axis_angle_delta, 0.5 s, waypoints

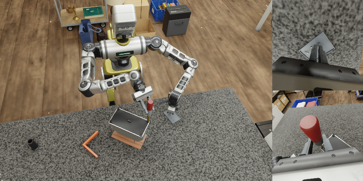R 540 58 329, 75 25 -61, 32 -95 0, 32. L 420 270 29, 1 0 -100, -86 52 0, 7. Base. Camera 1125 -171 1316, -59 15 -79, 21 98 3

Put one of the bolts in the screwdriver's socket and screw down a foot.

right position: 0.1 0.0 -0.6; rotation: -0.18 0.97 -0.14 0.4; gripper: 0.0
left position: 0.0 0.0 0.0; rotation: -0.10 0.99 0.02 0.1; gripper: 0.8
base: 0.0 0.0 0.0
